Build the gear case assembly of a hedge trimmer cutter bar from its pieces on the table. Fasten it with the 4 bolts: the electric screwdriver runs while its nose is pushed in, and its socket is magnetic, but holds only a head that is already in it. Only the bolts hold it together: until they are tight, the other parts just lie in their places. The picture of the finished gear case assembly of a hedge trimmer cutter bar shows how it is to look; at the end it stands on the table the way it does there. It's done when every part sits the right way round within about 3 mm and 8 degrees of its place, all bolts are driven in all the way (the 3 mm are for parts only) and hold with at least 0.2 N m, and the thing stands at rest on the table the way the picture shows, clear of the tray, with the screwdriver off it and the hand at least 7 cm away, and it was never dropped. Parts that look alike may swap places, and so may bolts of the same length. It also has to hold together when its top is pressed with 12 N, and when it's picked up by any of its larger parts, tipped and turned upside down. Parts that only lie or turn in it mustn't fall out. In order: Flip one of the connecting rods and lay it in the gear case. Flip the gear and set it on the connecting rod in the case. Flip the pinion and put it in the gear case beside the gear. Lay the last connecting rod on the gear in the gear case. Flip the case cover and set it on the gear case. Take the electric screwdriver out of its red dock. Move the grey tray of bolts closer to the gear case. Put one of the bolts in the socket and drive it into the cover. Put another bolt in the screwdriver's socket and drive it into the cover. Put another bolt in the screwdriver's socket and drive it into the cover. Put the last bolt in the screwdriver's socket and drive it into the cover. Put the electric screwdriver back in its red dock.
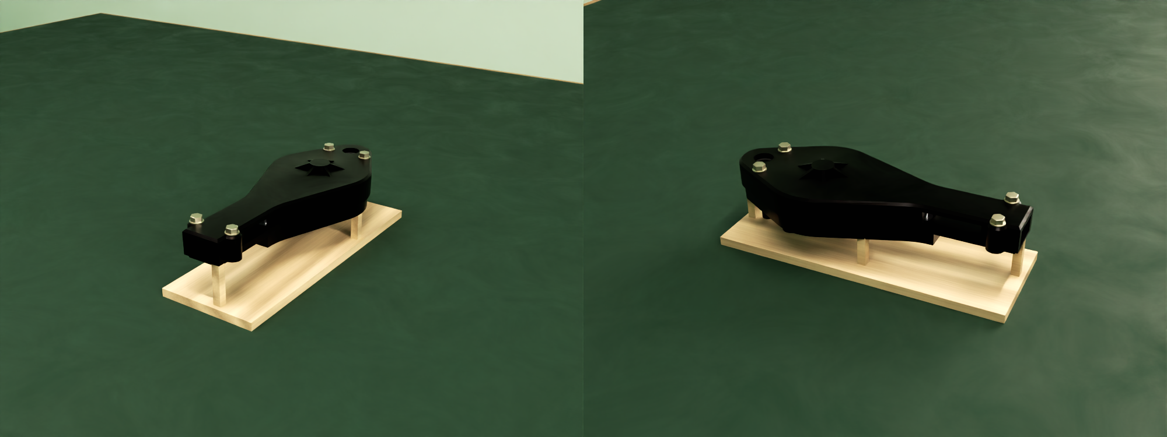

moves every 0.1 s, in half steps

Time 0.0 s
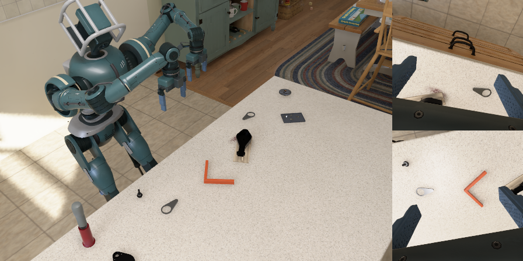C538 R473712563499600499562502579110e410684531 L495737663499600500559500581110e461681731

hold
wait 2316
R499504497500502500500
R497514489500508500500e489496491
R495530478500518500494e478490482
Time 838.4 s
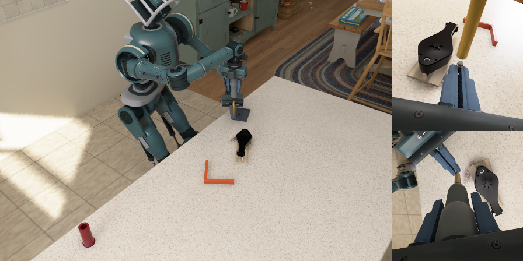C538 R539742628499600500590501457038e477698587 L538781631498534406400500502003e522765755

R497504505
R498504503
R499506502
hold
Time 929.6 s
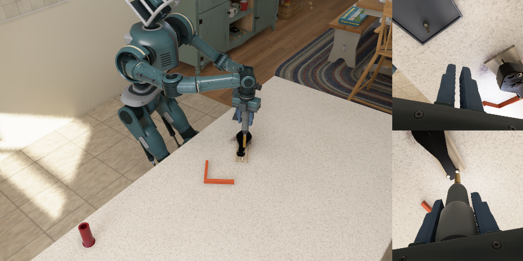C538 R547750575499600500588501452038e471702582 L545786649480590461549474417008e529759738

L497508531514470518500
L498510529514470518505
L498514529515470521500
L497522527513472520500
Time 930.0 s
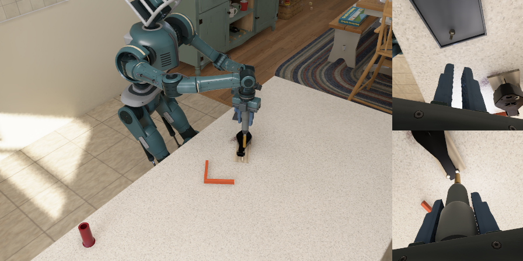C538 R547750575499600500588501452038e471702582 L545789655475590465569491428013e528760741

L497534524511478516497
L498542518508484510500
L501538510504492505500
L501526503
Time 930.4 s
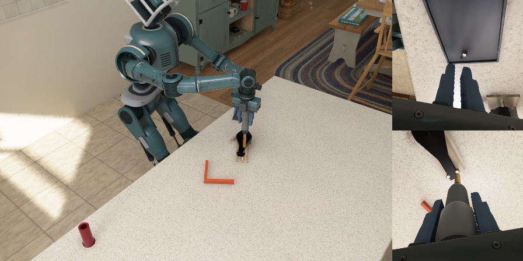C538 R547750575499600500588501452038e471702582 L544796659472590467578501437010e526762743

L500514500
hold
hold
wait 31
L500502500
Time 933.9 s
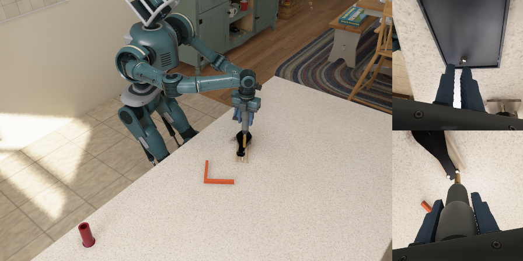C538 R547750575499600500588501452038e471702582 L544798659472590467578501437010e526763743

L503508499
L502512497
L500514496
L498512496
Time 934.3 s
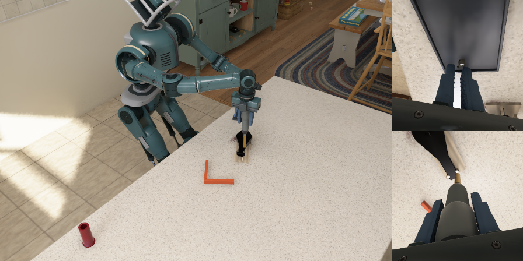C538 R547750575499600500588501452038e471702582 L545800658472590467578501437010e525763742

hold
hold
L498500499500500500490
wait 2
L500500500
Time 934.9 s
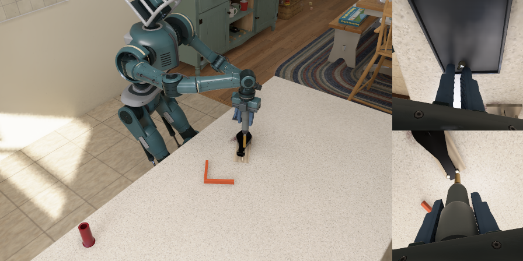C538 R547750575499600500588501452038e471702582 L545801658472590467578501437009e525763742

hold
hold
hold
hold
hold
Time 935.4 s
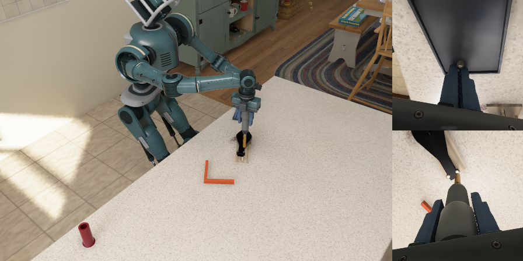C538 R547750575499600500588501452038e471702582 L545801658472590467578501437003e525763742

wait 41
R501496503 L500492500
R500494507500498500500 L500478500
R500492514 L500454500498500499500
R499492516500496500500 L501432503497502498500
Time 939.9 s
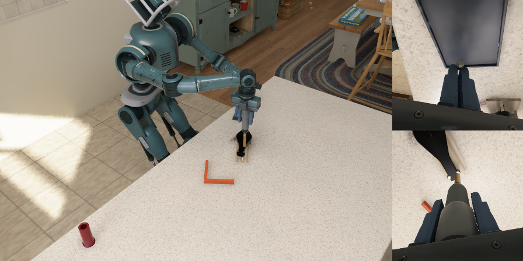C538 R547749576499600500588501453038e471702582 L545796658472590467578501437003e526762742

R499490521500496500500 L502426501495510492500
R500486526500496500500 L504436498491520485500
R500482533500494500500 L502454494488526478500
R500482540500492500500 L500470493484528476500
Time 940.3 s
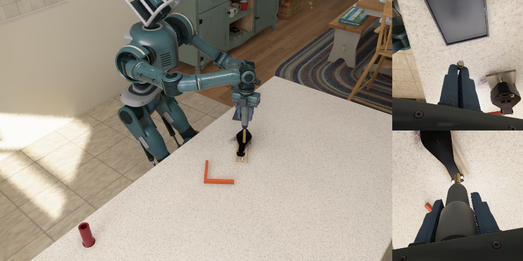C538 R547747581499600500590501456038e472701582 L545783657477590464569489428003e530758743

R498480544500490500500 L500482493484526476500
R498478544500490500500 L500488493486526477500
R498478544500492500500 L500492493486526477500
R500480545502492501500 L502492494485528474500
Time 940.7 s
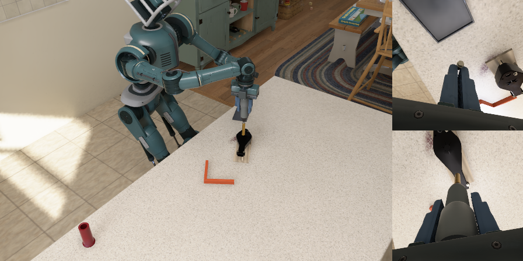C538 R547743590499600499593501462038e472699583 L545780656485590458551471419003e530758746

R500480545502492501500 L502494497487528475500
R500480545500490500500 L502492494487526475500
R500478545500490500500 L502492494488526474500
R500478545500492500500 L502492494488526474500
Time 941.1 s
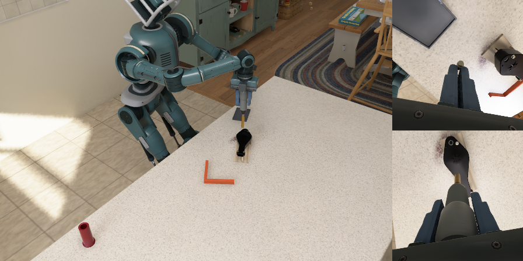C538 R547740598498600500595501468038e474697585 L545779655492588453531457415003e530757749

R500478545500492500500 L502492494488526474500
R500480545500490500500 L502492494491526473500
R502480546500490500500 L499492494492526471500
R500482545500492500500 L500492493492526471500
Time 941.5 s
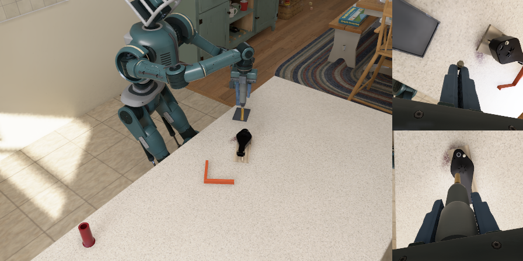C538 R547736609498600499597501475038e476695588 L545777654500585447501447415003e530757752

R499482542500492500500 L499494494492524471500
R499480542500492500500 L502492494493524470500
R499480542500490500500 L500492496493524470500
R500480545500490500500 L500490496495524471500
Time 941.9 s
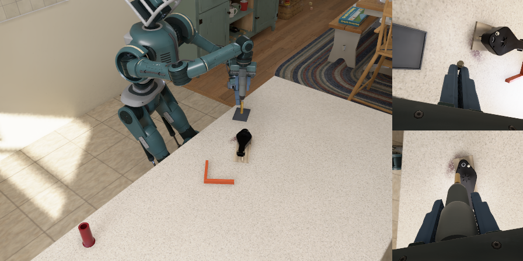C538 R547732618498600499598501481038e479693591 L545776653508581442475445420003e531756755

R500480545500492500500 L500492496496524469500
R500480545500492500500 L502492494496522469500
R498480544500492500500 L502492494496522469500
R498480544500490500500 L502492494499522468500
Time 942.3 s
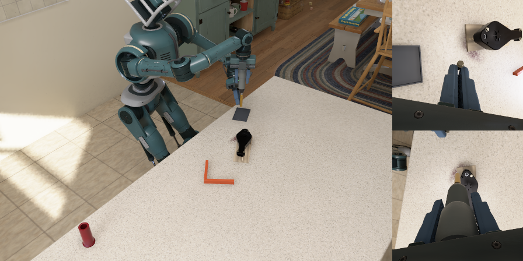C538 R548728627498600499599501487038e482691595 L545774652516576438450451428003e531755757

R498480544500490500500e508476521 L500492496499522468500
R498480544501492498500e505468522 L500492493499522468500
R498482544501492498500 L499492494499522468500
R499486542500492500500 L500492496500520467500
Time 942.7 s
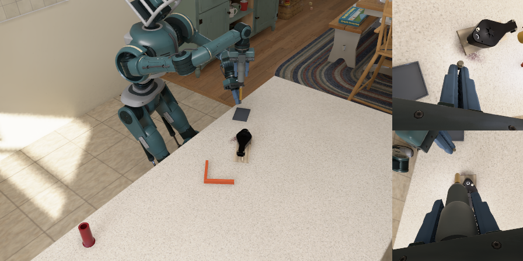C538 R547725637499600499600501493038e483686600 L545773650523571434429465438003e531754759

R500490538500492500500 L502492497500520467500
R501494536500492500500 L500490496500520467500
R500502531500494500500 L500490496500520467500
R500508526500496500500 L500490496500518467500
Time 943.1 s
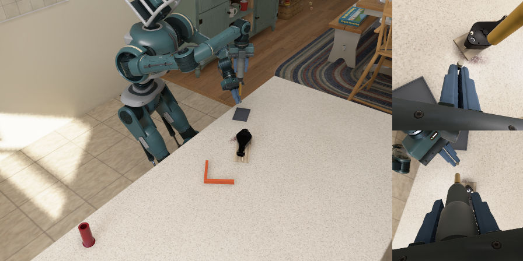C538 R547724644499600499600501499038e486686604 L546771650529565430415484450003e532753761

R501516517 L500492496501516472500
R500520507500498500500 L500494496501512479500
R501520503 L499498497500506488500
R500518500
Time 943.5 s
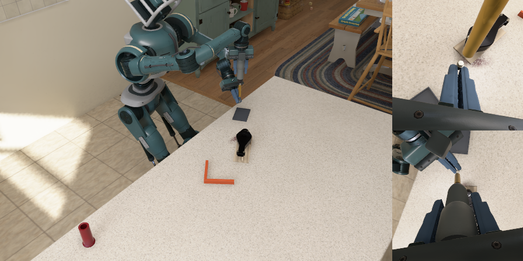C538 R548728647499600499600501500038e486688605 L546770649533560427410498457003e532752762

R500514500e499500497
R500508500 L500498500500502500500
R502502501
L500500500
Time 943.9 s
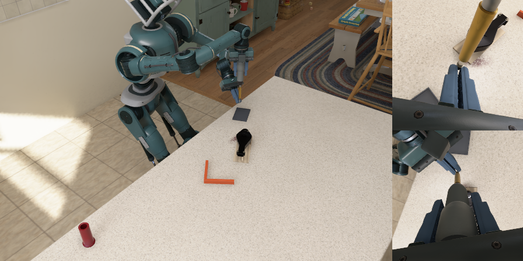C538 R548730647499600499600501500038e486688605 L546770649532560427409498458003e532752762

L500500500
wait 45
R499500502
R499504502
R499508502
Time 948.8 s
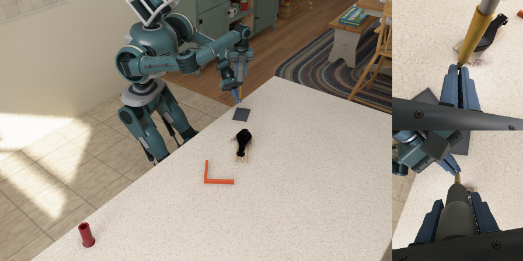C538 R548731647499600499600501500038e487688605 L546770649533560427409498458003e532752762

R499508502
hold
hold
hold
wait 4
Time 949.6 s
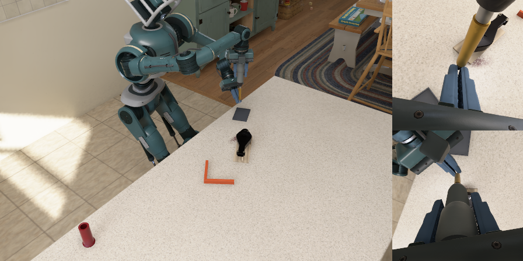C538 R548732647499600499600501500038e487689604 L546770649533560427409498458003e532752762

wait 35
R500502500
R500506500
R500508500
hold
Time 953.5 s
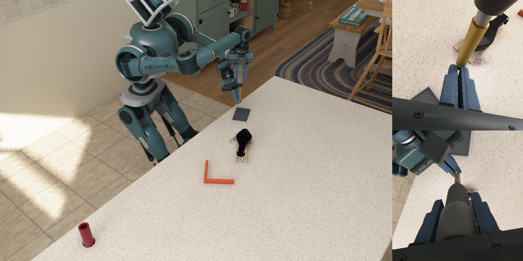C538 R548734647499600499600501500038e487689604 L546771649532561427409498458003e532752762

hold
hold
hold
L499498502
hold
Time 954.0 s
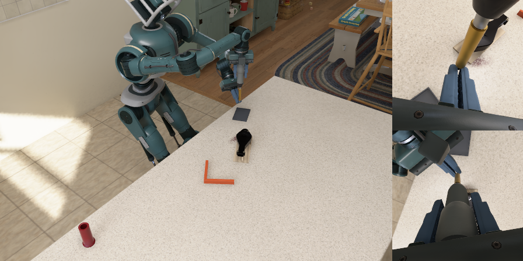C538 R548734647499600499600501500038e487689604 L546770649532560427409498458003e532752762

hold
hold
hold
hold
hold
hold
hold
R500502500 L500498500498500499500
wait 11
L499498502500500500514
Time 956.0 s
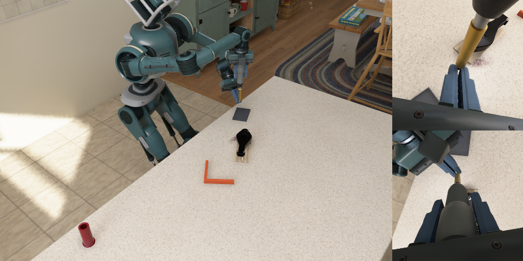C538 R548734647499600499600501500038e487690604 L546770649533560427409498458003e532752762

L499498502500500500510
hold
hold
hold
R500492500 L497498505
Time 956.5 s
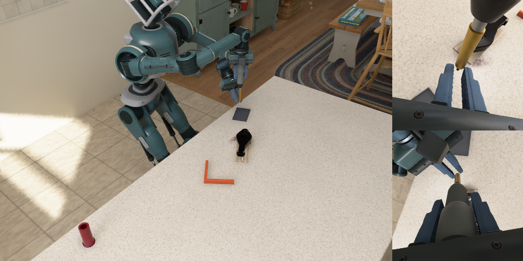C538 R548734647499600499600501500038e487690604 L546770649533560427409498458013e532752762

R498486499 L493490512
R498482492 L490484531503500502500
R501482477 L490482553510500504500
R502492459 L498488567519500507500
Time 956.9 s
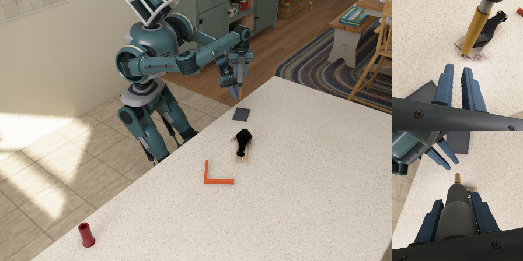C538 R548732646499600499600501500038e486689603 L544768653532562428409498458013e532749767

R500508443 L505500571528500513500
R499524433 L510512575533500516500
R500528432 L512516574535500515500
R503528436 L512514574535500515500
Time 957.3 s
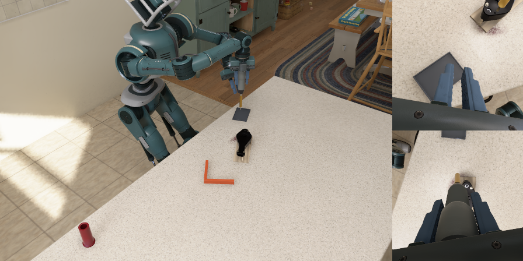C538 R548735634499600499600501500038e482691596 L545768669526577442409499458013e534740774

R502530437 L512512574535500515500
R501532442 L513510577534500517500
R500532451 L516510576533500516500
R501532461 L518512577535500515500
